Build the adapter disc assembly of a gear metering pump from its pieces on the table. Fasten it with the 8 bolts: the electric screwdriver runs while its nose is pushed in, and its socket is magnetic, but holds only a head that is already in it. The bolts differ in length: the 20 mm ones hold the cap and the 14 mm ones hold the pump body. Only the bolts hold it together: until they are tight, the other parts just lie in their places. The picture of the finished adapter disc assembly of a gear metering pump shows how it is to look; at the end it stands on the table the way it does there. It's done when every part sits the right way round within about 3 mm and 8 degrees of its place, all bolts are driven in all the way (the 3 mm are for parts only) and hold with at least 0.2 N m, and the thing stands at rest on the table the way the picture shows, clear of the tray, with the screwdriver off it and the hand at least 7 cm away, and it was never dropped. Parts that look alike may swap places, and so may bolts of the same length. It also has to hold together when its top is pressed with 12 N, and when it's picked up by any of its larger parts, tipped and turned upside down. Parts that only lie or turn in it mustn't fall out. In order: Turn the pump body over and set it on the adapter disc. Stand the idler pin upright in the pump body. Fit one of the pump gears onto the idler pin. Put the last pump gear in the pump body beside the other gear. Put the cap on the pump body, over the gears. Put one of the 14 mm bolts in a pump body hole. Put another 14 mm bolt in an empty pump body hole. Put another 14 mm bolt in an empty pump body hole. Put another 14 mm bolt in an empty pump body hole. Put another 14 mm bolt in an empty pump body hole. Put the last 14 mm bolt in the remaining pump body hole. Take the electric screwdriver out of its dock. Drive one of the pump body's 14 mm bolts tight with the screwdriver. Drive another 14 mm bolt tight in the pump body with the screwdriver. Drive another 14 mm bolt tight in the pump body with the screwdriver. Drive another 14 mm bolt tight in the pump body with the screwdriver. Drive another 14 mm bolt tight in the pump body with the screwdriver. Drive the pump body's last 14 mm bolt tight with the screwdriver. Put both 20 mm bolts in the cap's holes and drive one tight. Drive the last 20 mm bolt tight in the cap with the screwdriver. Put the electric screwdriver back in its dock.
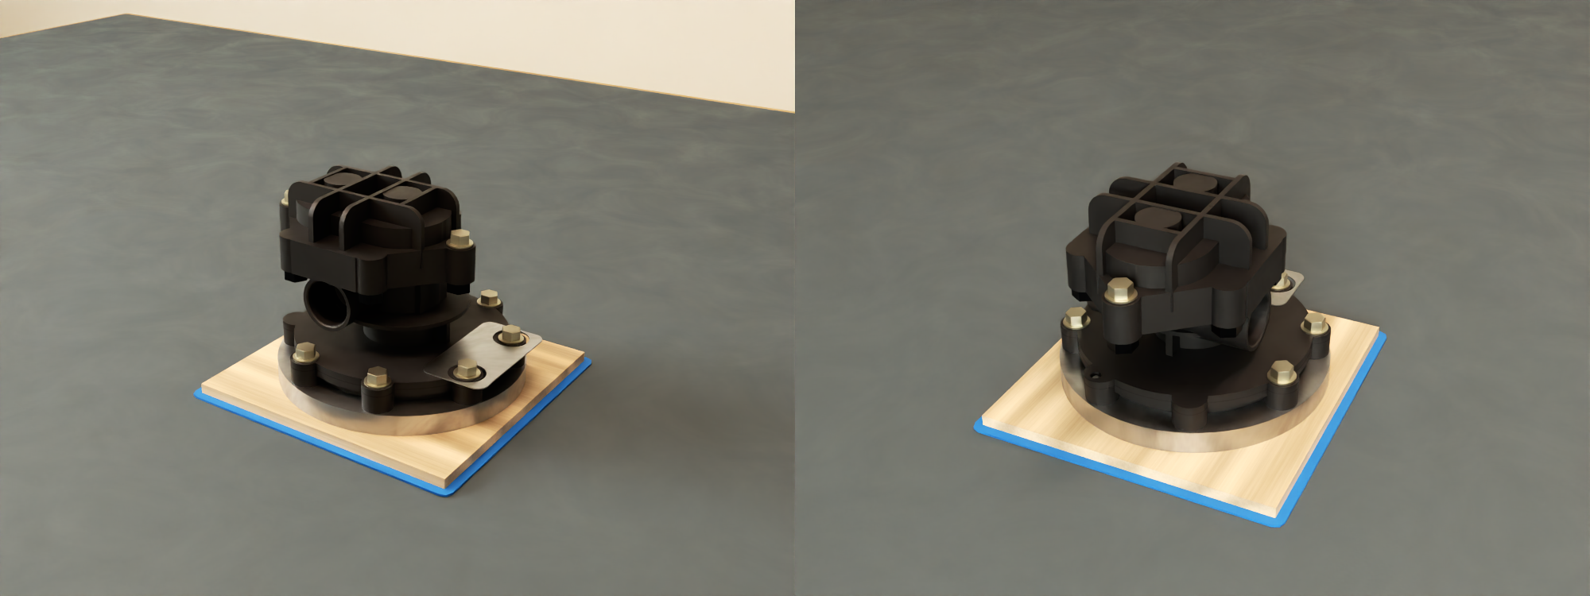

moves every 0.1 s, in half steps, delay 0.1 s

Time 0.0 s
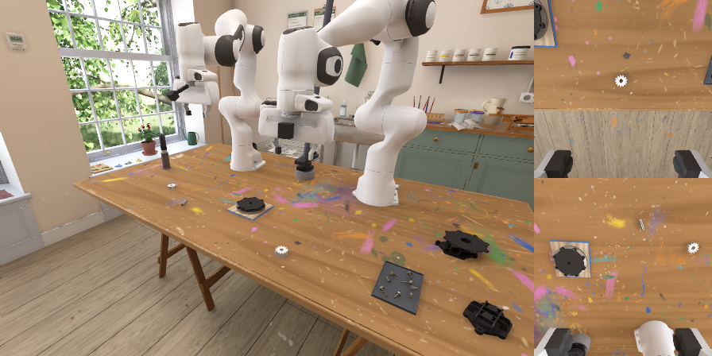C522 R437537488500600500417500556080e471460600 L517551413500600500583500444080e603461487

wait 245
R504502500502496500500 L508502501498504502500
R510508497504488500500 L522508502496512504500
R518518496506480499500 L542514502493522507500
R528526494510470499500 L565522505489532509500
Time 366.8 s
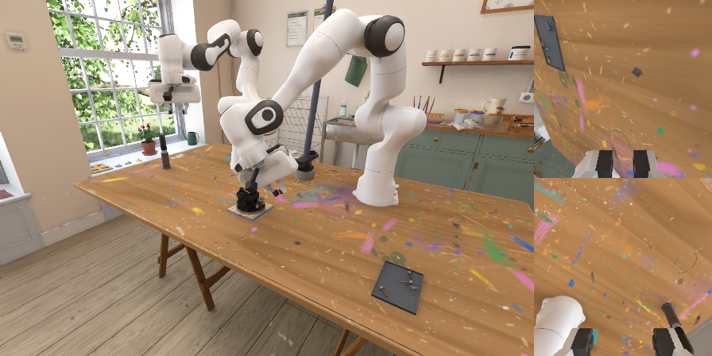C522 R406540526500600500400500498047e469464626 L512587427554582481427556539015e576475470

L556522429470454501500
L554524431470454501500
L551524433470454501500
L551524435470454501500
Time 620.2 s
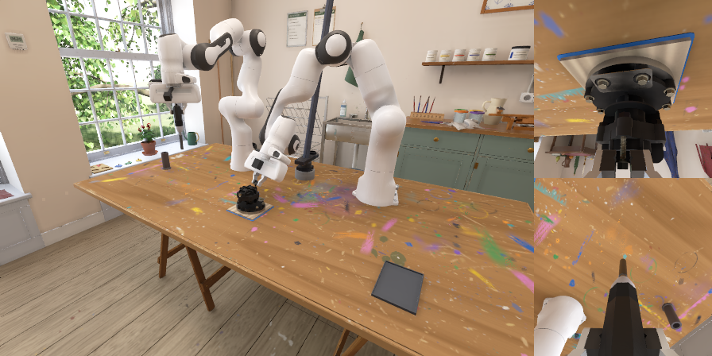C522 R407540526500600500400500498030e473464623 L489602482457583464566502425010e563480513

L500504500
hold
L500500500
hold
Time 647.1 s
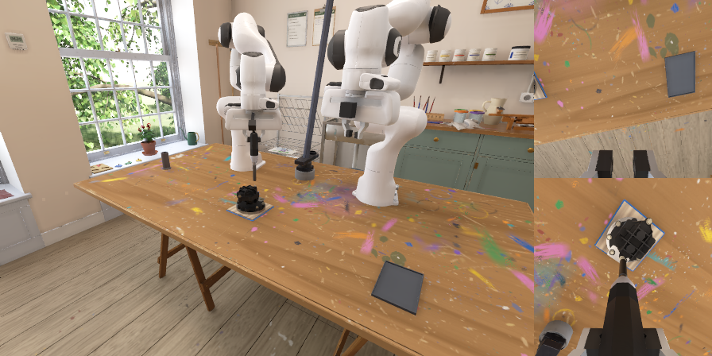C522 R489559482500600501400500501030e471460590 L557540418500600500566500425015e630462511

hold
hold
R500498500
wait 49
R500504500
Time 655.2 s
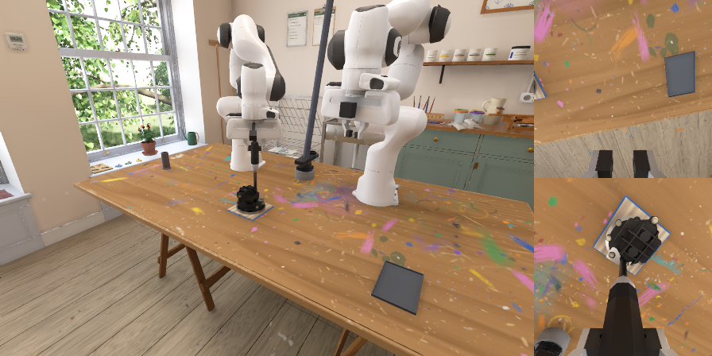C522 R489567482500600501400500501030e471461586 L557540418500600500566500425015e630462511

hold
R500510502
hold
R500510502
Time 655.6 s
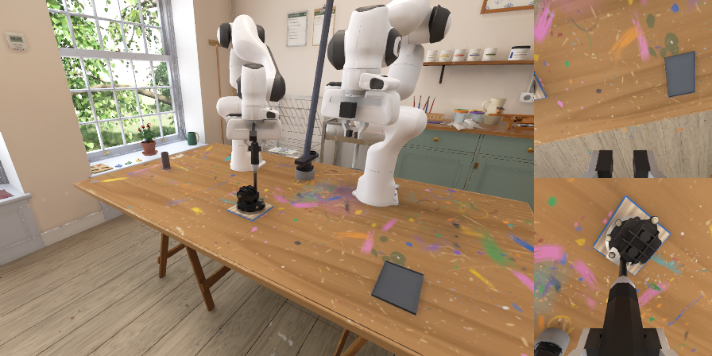C522 R489568482500600501400500501030e471461586 L557540418500600500566500425015e630462511

R500512502
hold
R500512502
R500514502
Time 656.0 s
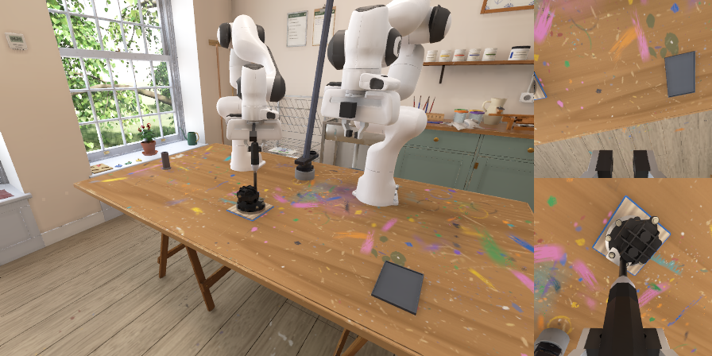C522 R489568482500600501400500501030e471461585 L557540418500600500566500425015e630462511

hold
hold
hold
hold
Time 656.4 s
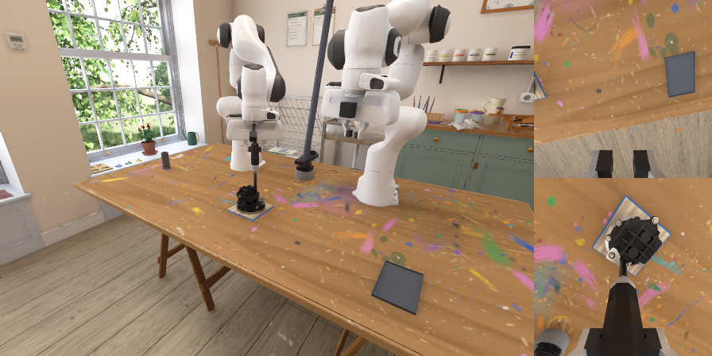C522 R489568482500600501400500501030e471461585 L557540418500600500566500425015e630462511

hold
hold
hold
hold
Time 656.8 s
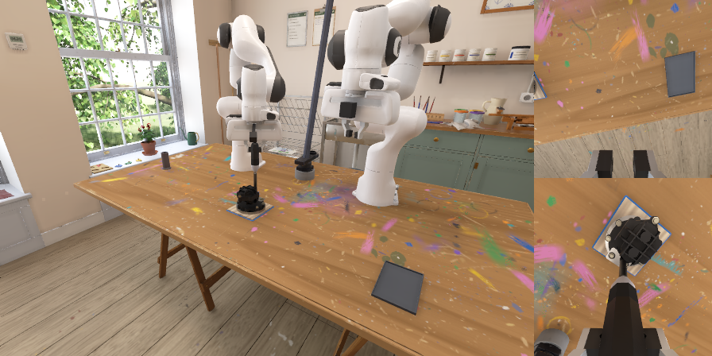C522 R489568482500600501400500500030e471461585 L557540418500600500566500425015e630462511

hold
hold
hold
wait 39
R500496502
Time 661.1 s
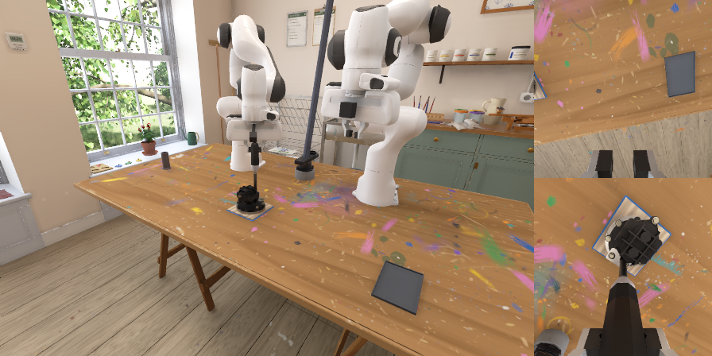C522 R489568482500600500400500501030e471461585 L557540418500600500566500425015e630462511

R500478500
R498454502
R494434504500502500500
R477432518500508500500
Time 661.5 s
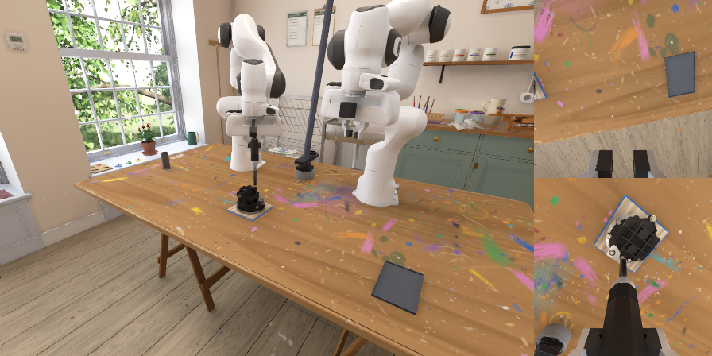C522 R489562482500600501400500501030e471460588 L557540418500600500566500425015e630462511

R457446536500514500500
R436466554500520500500
R425482565500522500500
R420494569500524500500
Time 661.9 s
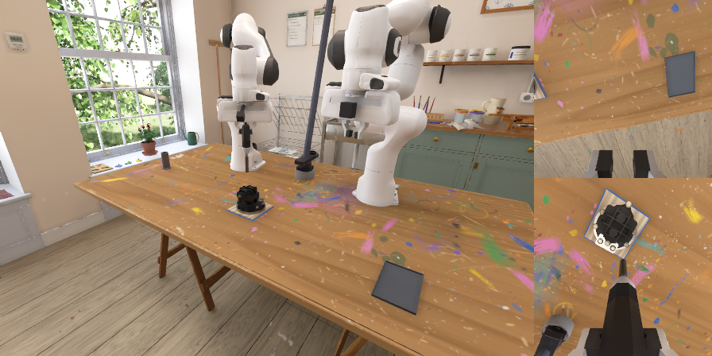C522 R478553491500600500401500512030e472460601 L557540418500600500567500425015e630462511

R418496569500526500500
R418498569502526502500
R418500571502524502500
R420498571500524502500e512520565
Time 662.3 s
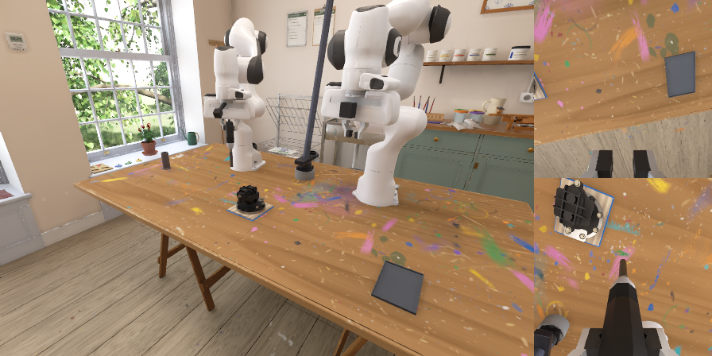C522 R461552505500600500405500530030e474462617 L557540418500600500566500425015e630462511

R420496573500526500500
R420494571500526500500
R420494569502526502500
R420496569502524502500
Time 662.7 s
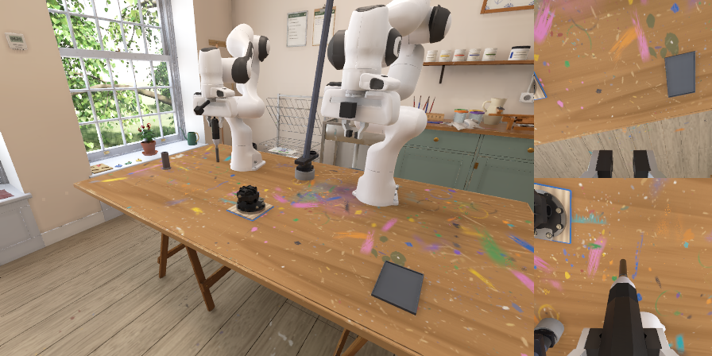C522 R444552520501600499412501547030e477467630 L557540418500600500566500425015e630462511

R417496567500524502500
R418496569500526502500
R416494571502526502500
R416494569502526502500
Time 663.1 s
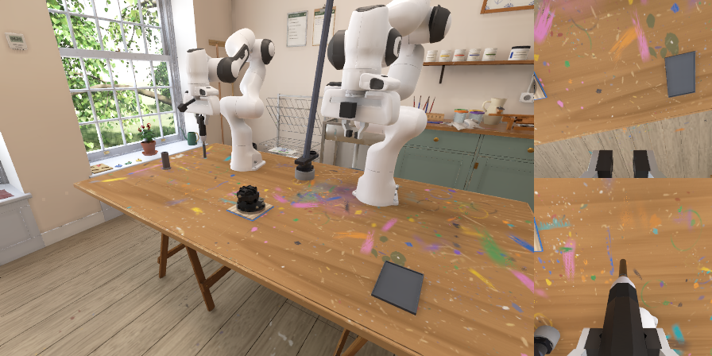C522 R427552535501600499422501562030e484472637 L557540418500600500566500425015e630462511

R416496569502526502500
R416498569500526502500
R416496569500524502500
R416496569502524502500
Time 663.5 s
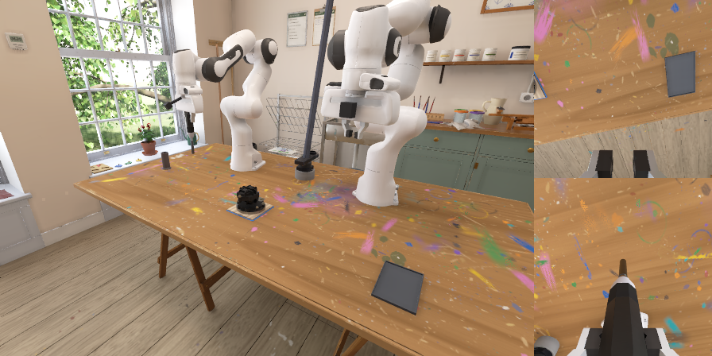C522 R410551549501600499434501575030e490473635 L557540418500600500566500425015e630462511

R418496571502526502500
R420498571502526500500
R420494569500526502500
R418496569502526502500
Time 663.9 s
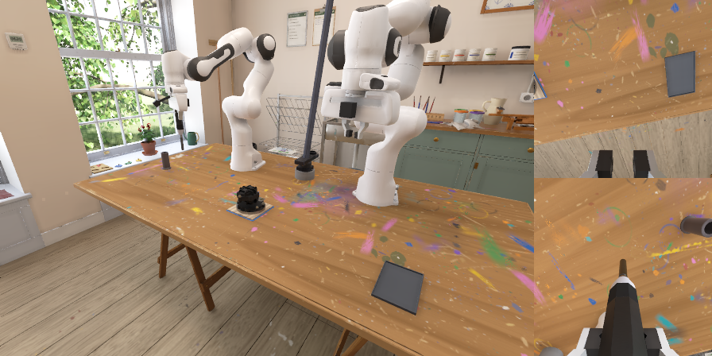C522 R393551564501600500449501586030e490470629 L557540418500600500566500425015e630462511

R416496569502526502500
R414496570502524500500
R414494570500524502500
R416498569500526502500
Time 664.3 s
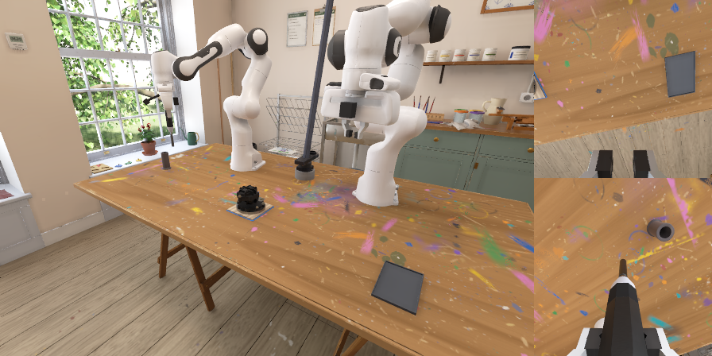C522 R376550579501600500465501594030e483465622 L557540418500600500566500425015e630462511

R422502569502526502500
R435516558502520500500
R451530542502514502500
R472538522502508502500
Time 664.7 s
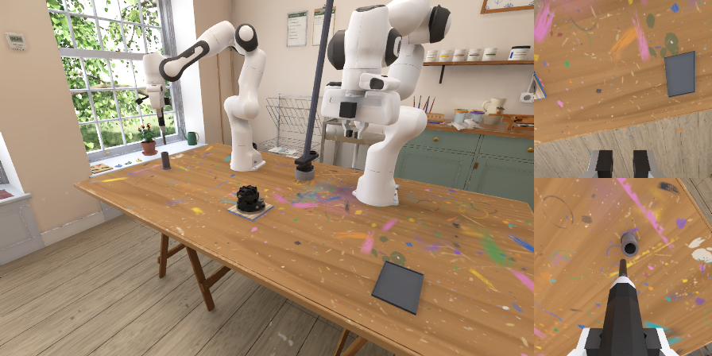C522 R361553591502600500481501598030e473462615 L557540418500600500566500425015e630462511

R489534507
R496522500
hold
hold
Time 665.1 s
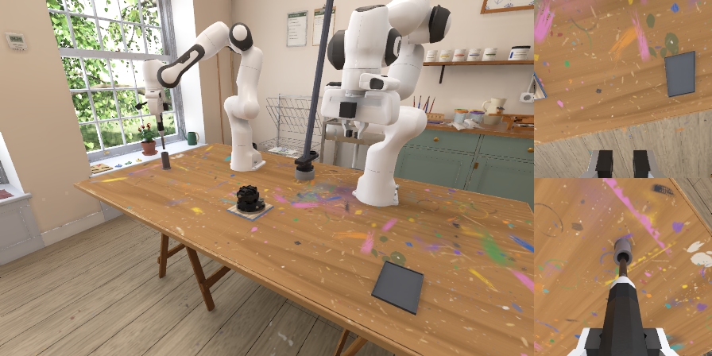C522 R359559593501600500483500599030e467461612 L557540418500600500566500425015e630462511

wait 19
R500500500
R502514500
R502532500
R502548500
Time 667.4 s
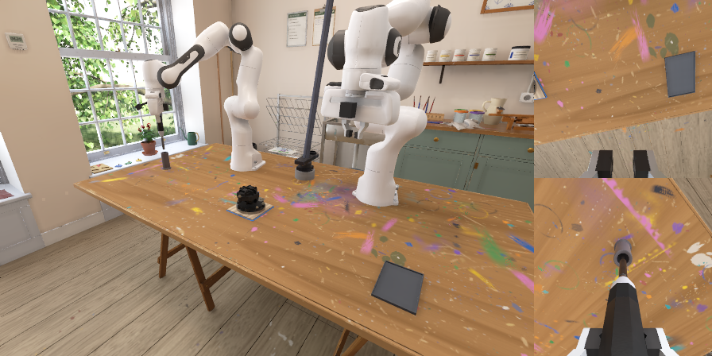C522 R359560593501600500483500599030e466461611 L557540418500600500566500425015e630462511

R500556502
R502562502
R502560502
R502550500
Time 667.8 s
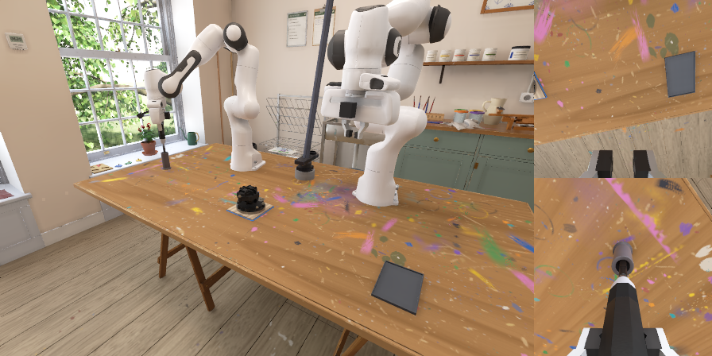C522 R359572593501600500483500599030e460460608 L557540418500600500566500425015e630462511

R500536500
R498526500
R500520500
R502514500
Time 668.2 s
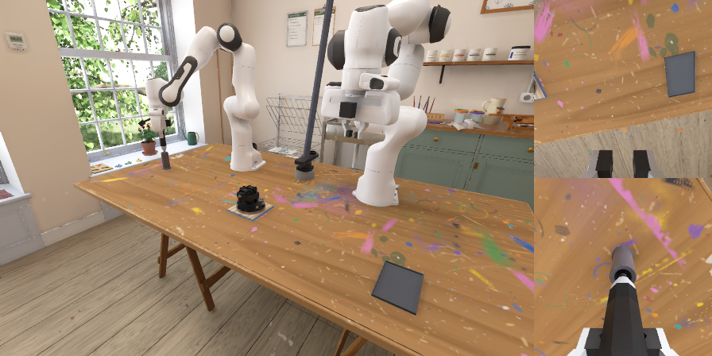C522 R359580593501600500483500599030e454461604 L557540418500600500566500425015e630462511

R500506500
R500504500
R500504500
R500504498
